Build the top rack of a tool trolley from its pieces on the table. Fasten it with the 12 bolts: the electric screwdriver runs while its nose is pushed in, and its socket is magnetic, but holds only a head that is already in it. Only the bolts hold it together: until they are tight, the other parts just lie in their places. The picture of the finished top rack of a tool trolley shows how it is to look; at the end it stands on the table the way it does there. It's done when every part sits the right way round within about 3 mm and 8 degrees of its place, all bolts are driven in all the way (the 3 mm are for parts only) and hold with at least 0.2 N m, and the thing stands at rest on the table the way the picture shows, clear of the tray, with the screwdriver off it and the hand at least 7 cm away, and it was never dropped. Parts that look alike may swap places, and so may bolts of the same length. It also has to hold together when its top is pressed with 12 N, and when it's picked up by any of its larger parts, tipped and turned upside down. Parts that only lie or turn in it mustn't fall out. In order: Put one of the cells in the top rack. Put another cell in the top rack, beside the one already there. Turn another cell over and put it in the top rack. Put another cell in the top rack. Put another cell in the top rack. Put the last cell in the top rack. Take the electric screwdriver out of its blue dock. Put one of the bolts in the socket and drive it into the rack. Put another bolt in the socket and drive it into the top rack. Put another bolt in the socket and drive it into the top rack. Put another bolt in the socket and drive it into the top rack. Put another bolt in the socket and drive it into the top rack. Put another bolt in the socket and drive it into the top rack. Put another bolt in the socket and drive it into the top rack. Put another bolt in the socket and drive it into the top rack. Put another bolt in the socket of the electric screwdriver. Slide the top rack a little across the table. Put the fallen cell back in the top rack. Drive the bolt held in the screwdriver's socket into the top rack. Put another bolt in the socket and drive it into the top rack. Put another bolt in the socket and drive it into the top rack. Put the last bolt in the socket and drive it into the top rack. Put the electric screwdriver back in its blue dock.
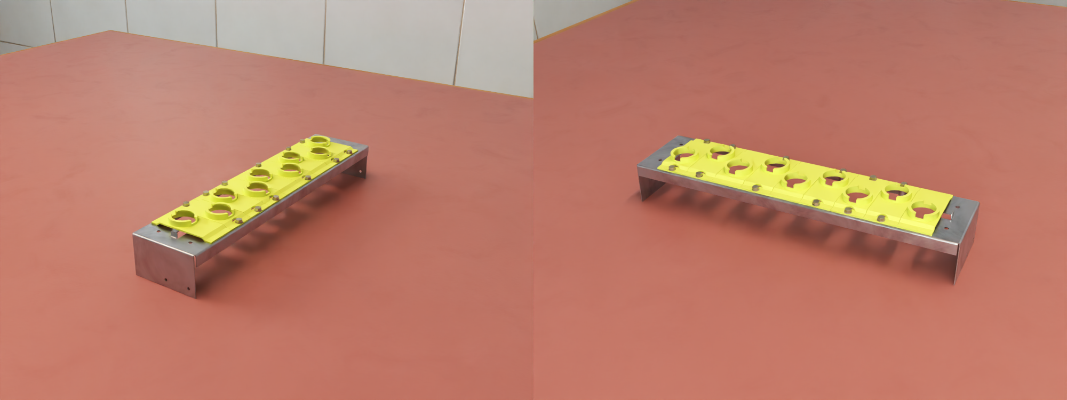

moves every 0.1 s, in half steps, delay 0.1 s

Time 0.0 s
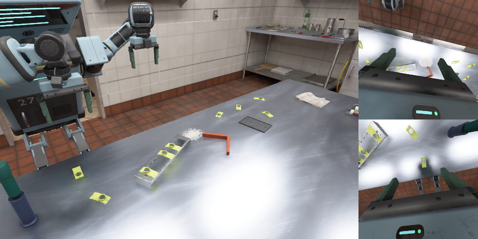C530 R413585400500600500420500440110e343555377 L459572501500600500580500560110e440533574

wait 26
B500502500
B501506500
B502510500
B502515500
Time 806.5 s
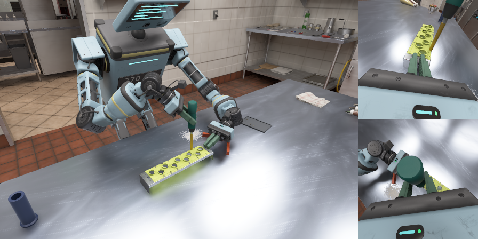C530 R515606431573568496495500400030e410611441 L528639433434528430427500568007e541622546

hold
hold
hold
R501512498
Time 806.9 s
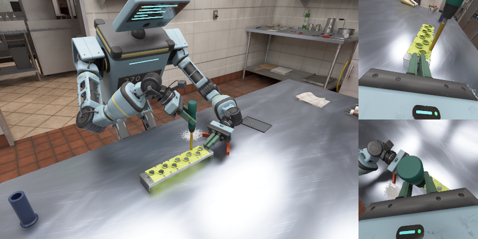C530 R515606431573568496495500400030e410611441 L528639433434528430427500568007e541622546

hold
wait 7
Re513522516
hold
hold
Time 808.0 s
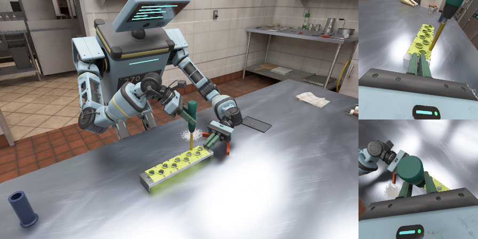C530 R515606431573568496495500400030e412612442 L528639433434528430427500568007e541622546

R501512498
hold
hold
hold
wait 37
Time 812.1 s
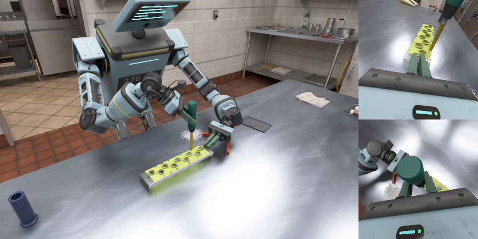C530 R515606431573568496495500400030e412613442 L528639433434528430427500568007e541622546

hold
hold
hold
hold
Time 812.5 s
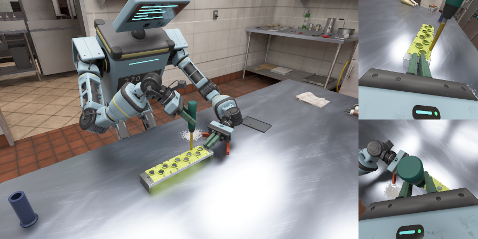C530 R515606431573568496495500400030e412613442 L528639433434528430427500568007e541622546

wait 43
R501510498
R501506498
R501502498
R501498498
R501492498
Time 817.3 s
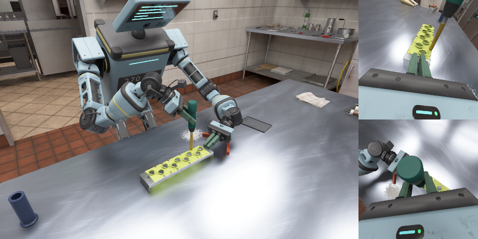C530 R515606431573568496495500400030e412613442 L528639433434528430427500568007e541622546

R501482498
R500466500
R500460500 L502508501
R500464500 L502504501
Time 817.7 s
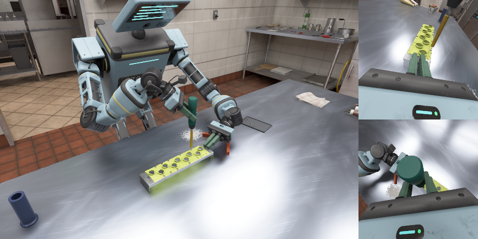C530 R515601431572569496495500400030e414610441 L528639433434528430427500568007e541622546

R500466500 L502498504
R500474500 L508486510
R500484500 L516474516
R500492500 L523466523
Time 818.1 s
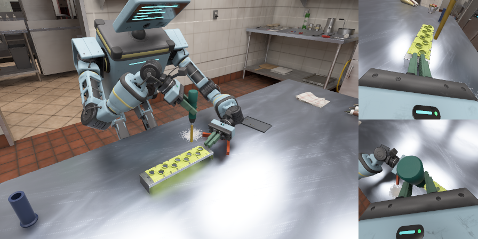C530 R515595431572569496495500400030e416606440 L529637435435529430427500568007e542622547

L529464532501500498500
L539470546507500493500
R499500502 L552478556516500487500e548468544
L560492562523500479500
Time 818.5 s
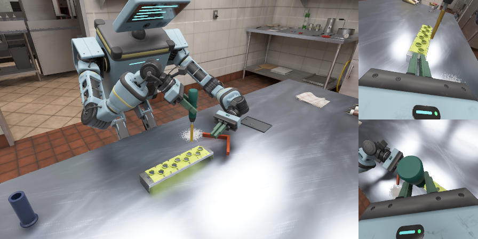C530 R515594431573569496495500400030e416606440 L537630443436535431427500568007e548619553

L567508566531500472500
L573518570537502467500
L578518574542502463500
L577518575542500463500
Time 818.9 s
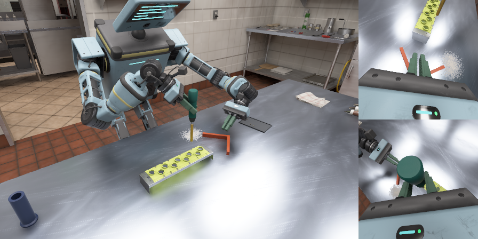C530 R515594431573569496495500400030e416606440 L552632458447563443427500568007e559609562

L575518574541500465500
L579518577542500463500e524450514
L584516580543500461500
L583514584543500461500
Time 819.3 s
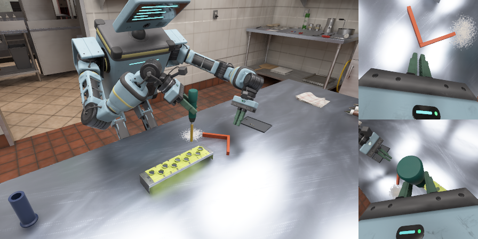C530 R515595431572569496495500400030e416606440 L570636475470590467427500568007e565598566

L582514583543500461500
L578512578542500463500
L574512573538500465500
L563518564533500469500e505482503
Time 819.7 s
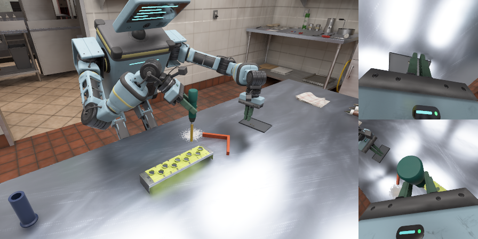C530 R515594431573569496495500400030e416606440 L588639492497600497426500567007e568591568

L550524550527500474500
L534528532517502485500
L518530517510502492500
L507526504
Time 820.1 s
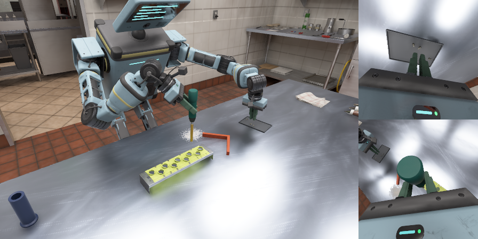C530 R515594431573569496495500400030e416606440 L598644502513598514426500568007e568590568

L500520500
L498510499
hold
hold
